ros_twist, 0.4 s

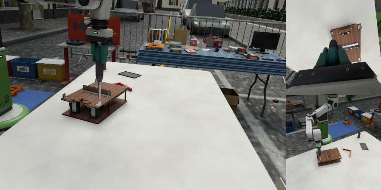R 772 -414 1042, 0 0 -100, -95 30 0, 32. Base. Camera 1051 -1331 1266, -9 93 -36, 99 13 7

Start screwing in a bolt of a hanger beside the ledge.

twist: {linear: {x: 0.018, y: -0.028, z: -0.006}, angular: {x: 0.06, y: 0.11, z: 0.00}}
gripper: {position: 0.000}
cmd_vel: {linear: {x: 0.000, y: 0.000}, angular: {z: 0.000}}
